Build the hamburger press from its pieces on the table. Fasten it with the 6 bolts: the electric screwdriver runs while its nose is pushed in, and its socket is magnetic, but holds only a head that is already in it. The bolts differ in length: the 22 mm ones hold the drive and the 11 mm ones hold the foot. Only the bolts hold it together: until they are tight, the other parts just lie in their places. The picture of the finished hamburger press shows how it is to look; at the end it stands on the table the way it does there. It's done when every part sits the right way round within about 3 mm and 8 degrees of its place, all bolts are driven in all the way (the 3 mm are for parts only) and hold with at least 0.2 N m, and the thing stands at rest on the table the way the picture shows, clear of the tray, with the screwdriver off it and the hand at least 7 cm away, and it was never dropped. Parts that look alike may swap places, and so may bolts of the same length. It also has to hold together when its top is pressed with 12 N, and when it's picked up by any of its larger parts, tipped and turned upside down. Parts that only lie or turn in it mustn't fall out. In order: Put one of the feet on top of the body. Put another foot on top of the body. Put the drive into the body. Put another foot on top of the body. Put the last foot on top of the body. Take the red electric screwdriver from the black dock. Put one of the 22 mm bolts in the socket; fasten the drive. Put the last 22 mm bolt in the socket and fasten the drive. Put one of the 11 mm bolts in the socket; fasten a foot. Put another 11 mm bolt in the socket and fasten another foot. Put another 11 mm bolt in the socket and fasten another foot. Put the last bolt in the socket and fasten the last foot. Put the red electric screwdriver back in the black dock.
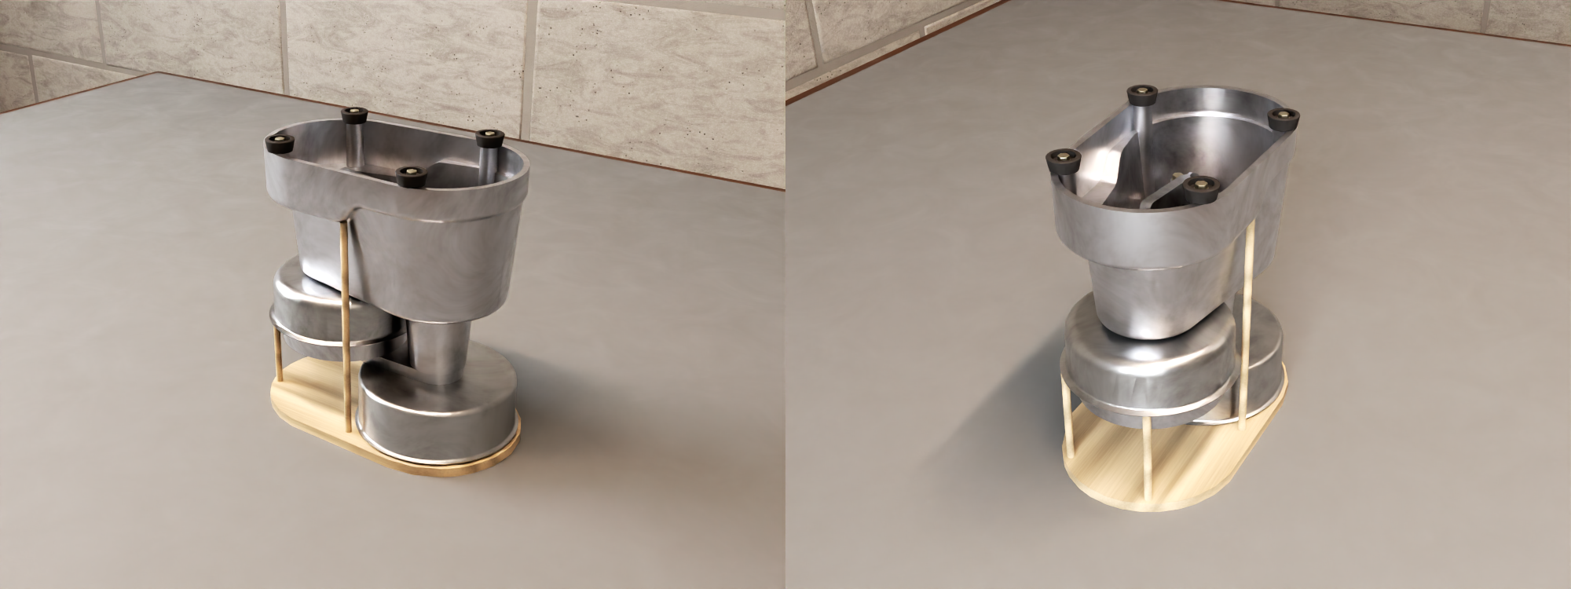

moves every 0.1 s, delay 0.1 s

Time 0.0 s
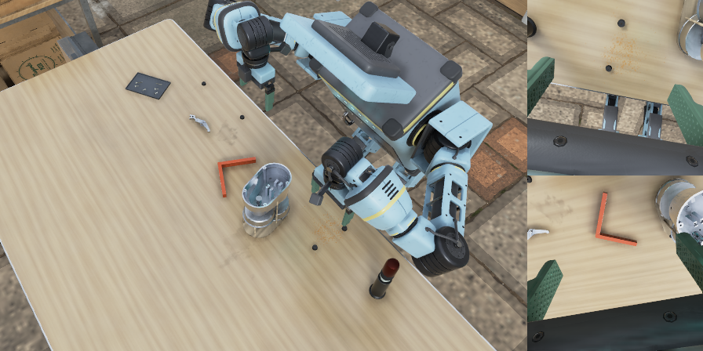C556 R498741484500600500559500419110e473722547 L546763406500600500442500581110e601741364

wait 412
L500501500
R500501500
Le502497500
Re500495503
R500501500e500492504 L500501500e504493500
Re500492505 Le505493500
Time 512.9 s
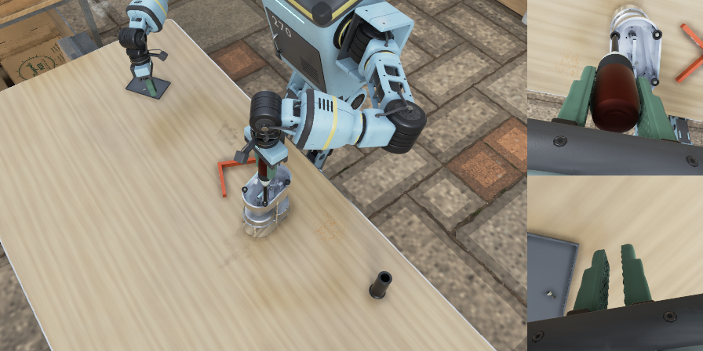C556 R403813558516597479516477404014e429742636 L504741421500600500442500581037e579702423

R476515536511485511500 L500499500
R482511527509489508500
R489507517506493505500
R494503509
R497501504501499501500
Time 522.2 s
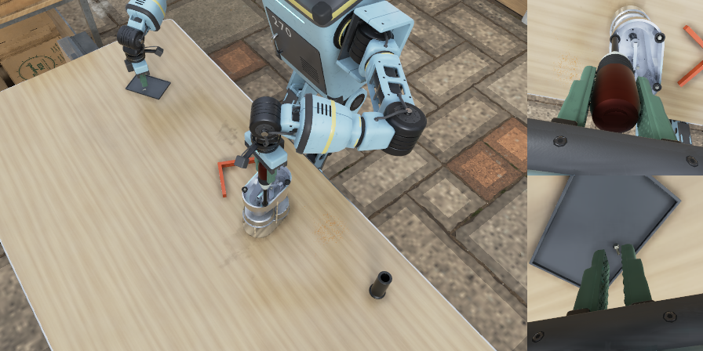C556 R391821577500600500542500409014e430741638 L504747421500600499442501581037e580704423

hold
L500505500
hold
hold
hold
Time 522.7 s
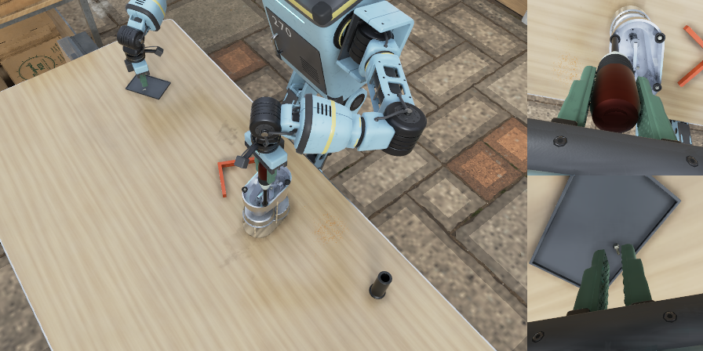C556 R391821577500600500542500409014e430741638 L504747421500600499442501581037e580704423

hold
hold
hold
L500505500
hold
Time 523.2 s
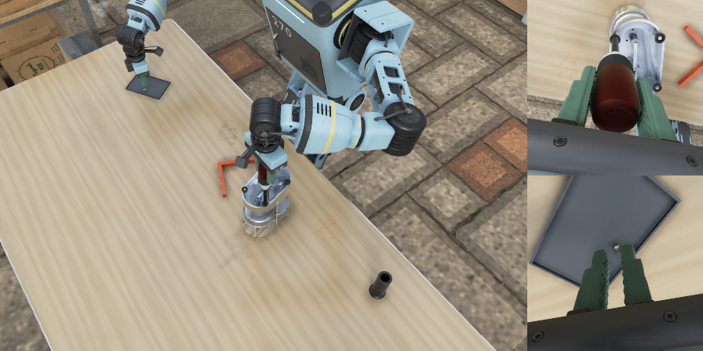C556 R391821577500600500542500409014e430741638 L504747421500600499442501581037e580704423

hold
hold
hold
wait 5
Le480579500
hold
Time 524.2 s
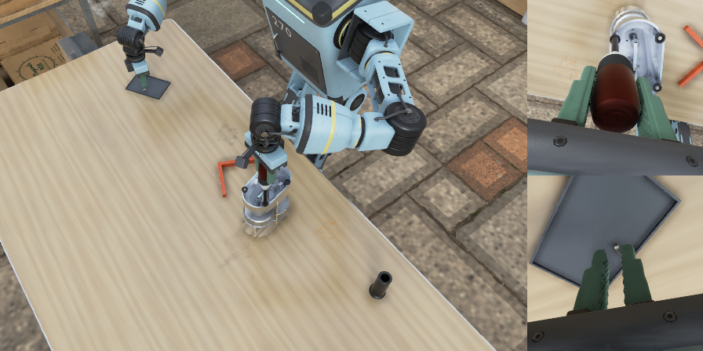C556 R391821577500600500542500409014e430741638 L504747421500600499442501582037e578707423

L502507498502498502500
L504506496
L503502497
L501499499e503499500
L500497500
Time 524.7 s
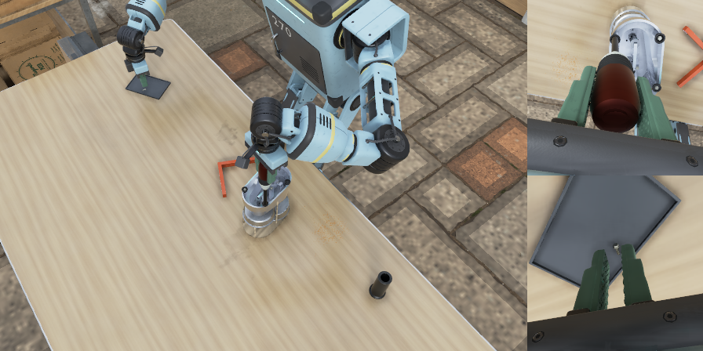C556 R391821577500600500542500409014e430740638 L504746421499600500441500581037e575722423

L500491500e501489499
L500482500e500483499
L500477500e499480499
L500481501e499482499
L500488500
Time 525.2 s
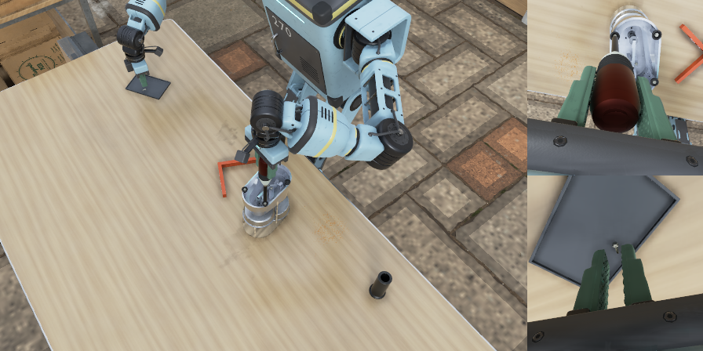C556 R391821577500600500542500409014e430741638 L504739421499600500442500581037e575715422

Le501491500
L500498500
hold
hold
hold
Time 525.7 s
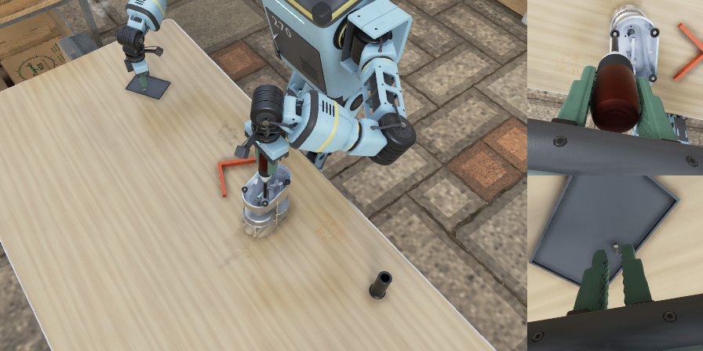C556 R391821577500600500542500409014e430741638 L504737421499600500442500581037e575712422

hold
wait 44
R500504500500499500500
R500511500500497500500
R500515500500497500500
R500514501500498500500
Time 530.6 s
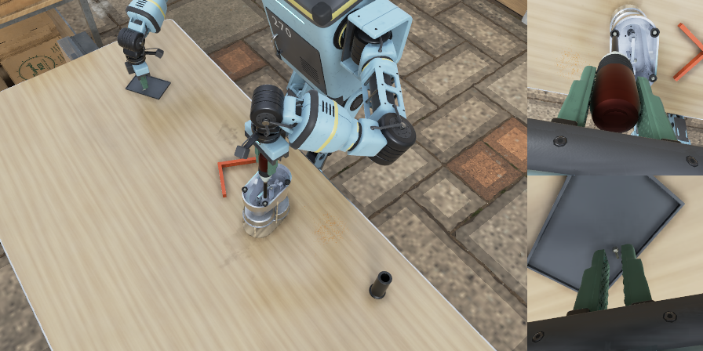C556 R391825577501600500545500411014e430742637 L504737421499600500442500581037e575712422

R501511501
R501507500500499500500
R500504500
hold
hold
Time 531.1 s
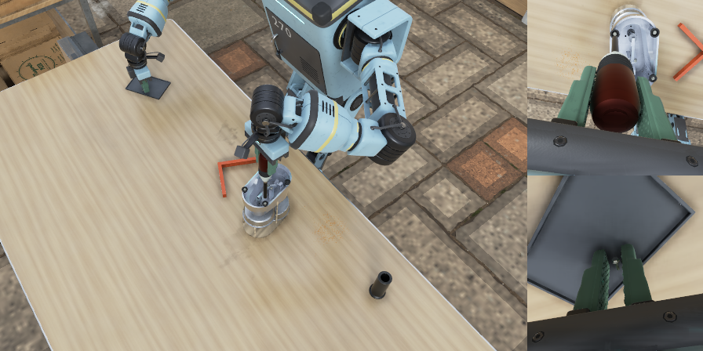C556 R391828577501600500546500411014e430744636 L504737421499600500442500581037e575712422

R500500500500500500497
R500500500500500500496
R500500500500500500497
hold
R500499500500500500497
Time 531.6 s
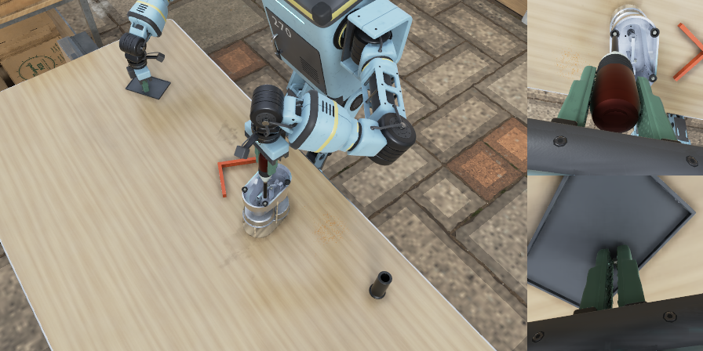C556 R391828577501600500546500411007e430744636 L504737421499600500442500581037e575712422

hold
hold
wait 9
R502496502
R505493504
R506497504
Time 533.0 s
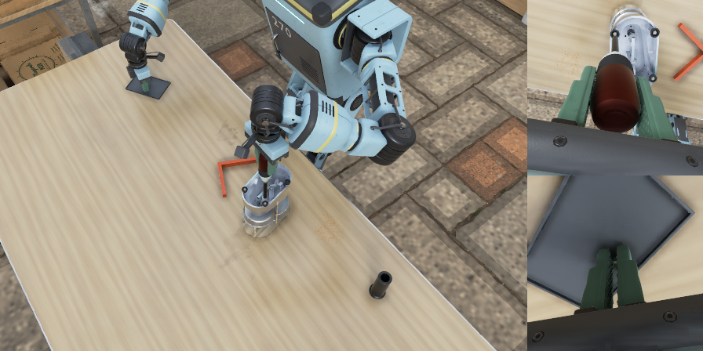C556 R391827577501600500546500411006e430743638 L504737421499600500442500581037e575712422

R505504504
R503506502
R501503501500500500508
R500501500
hold
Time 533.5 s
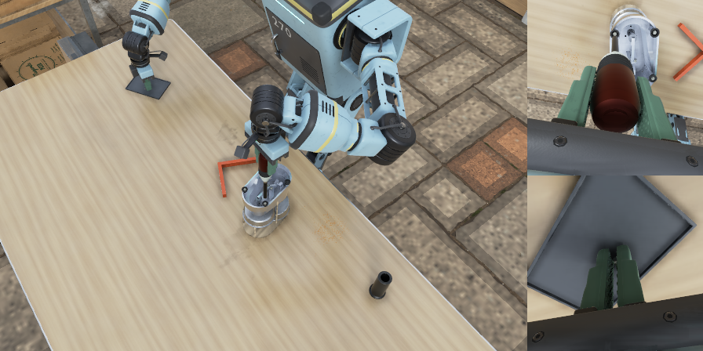C556 R393828578501600500546500411010e431743639 L504737421499600500442500581037e575712422

hold
R500499500
R500493500
R498488499500500500497
R493489496500500500496
R490492494
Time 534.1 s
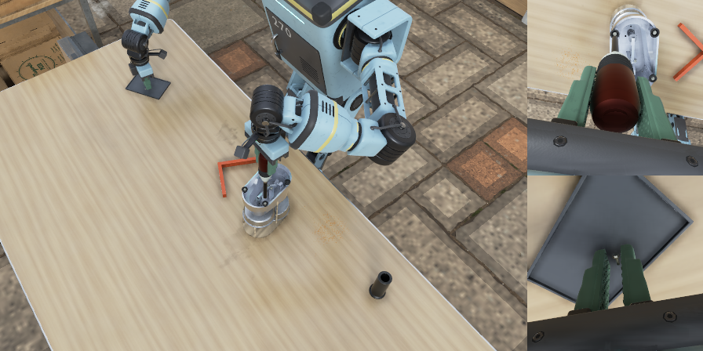C556 R393826578501600500546500411011e431742639 L504737421499600500442500581037e575712422

R492496496
R497499499
hold
hold
R500500500
hold
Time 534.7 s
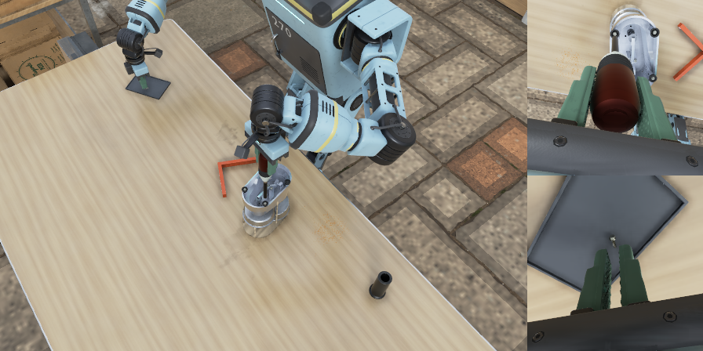C556 R390823577501600500546500411010e430742637 L504737421499600500442500581037e575712422

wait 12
R500501500
R499507499
R499512499500499500500
R500512500
R500509501
R500505500
